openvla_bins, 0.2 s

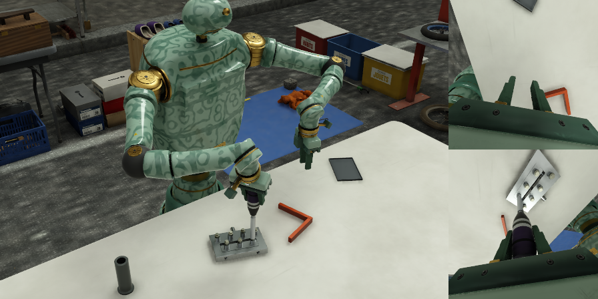R 89 145 1512, 16 63 76, -89 -23 38, 37. L 287 47 1799, 1 84 54, 30 51 -81, 32. Base. Camera 1132, -1 -84 -54

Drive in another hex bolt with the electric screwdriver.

128 129 129 128 128 128 63 128 128 128 128 128 128 75 128 128 128
